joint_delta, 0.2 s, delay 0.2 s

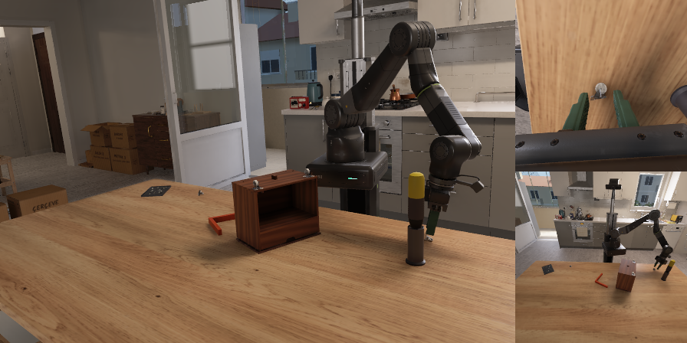R joints -50 63 75 -8 51 140, 474 356 42, -1 -18 -98, 100 9 -3, 34. Torso joints 495. Base. Camera 1688 466 503, -86 -45 -23, -45 89 -7

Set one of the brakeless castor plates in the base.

R494503501487496499497
